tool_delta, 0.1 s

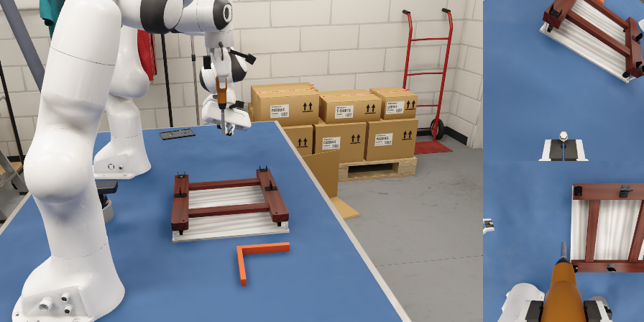R -70 272 1308, 0 100 0, 11 0 -99, 35. L -65 506 1523, 9 63 -77, -83 -38 -41, 2. Camera 618, -1 38 93, 100 3 0

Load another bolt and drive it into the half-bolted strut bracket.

R500500499500500500465 L524520527496509512498
